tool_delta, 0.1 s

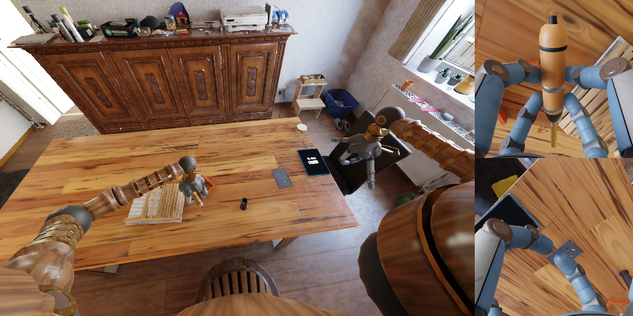R 554 673 491, 1 100 1, -97 1 -23, 9, tips 0 -15 163, 146 0 158, 0 14 163, -146 0 158. L -247 891 419, -8 99 -6, -14 -7 -99, 40, tips 0 30 177, 30 -2 177, 2 -29 177, -29 2 177. Base. Camera 990, 0 79 61, 100 0 0

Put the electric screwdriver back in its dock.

R500500500500500500501t500500500i500500500m500500500r500500500 L499501476500500500485t501487494i481509490m493518491r517492492 B500500500
